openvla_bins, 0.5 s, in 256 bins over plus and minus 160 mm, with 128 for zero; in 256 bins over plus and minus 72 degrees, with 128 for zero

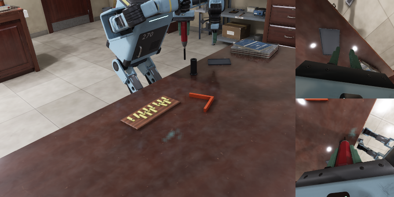R 205 -369 1559, 8 87 48, -96 -5 26, 33. L 458 -396 1887, 9 87 48, 30 -49 82, 30. Base. Camera 731, -8 -87 -48

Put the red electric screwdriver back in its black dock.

128 128 128 128 128 128 1 128 128 129 128 128 128 63 128 175 128
